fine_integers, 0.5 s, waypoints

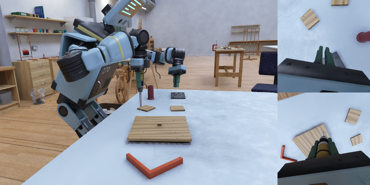R 412 -313 189, -1 3 -100, 1 100 3, 30. L 525 81 100, -1 -39 -92, -81 54 -23, 9. Base. Camera 695 -1212 385, -30 92 -24, 95 30 -4
41217,-31284,18943,-219,-31270,-496,2986,52496,8051,10045,13160,-25920,5269,886,0,0,0

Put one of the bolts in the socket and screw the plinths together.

40741,-32147,17098,-228,-31280,-121,0,53855,19144,6563,7494,-30316,962,943,-3,-12,1
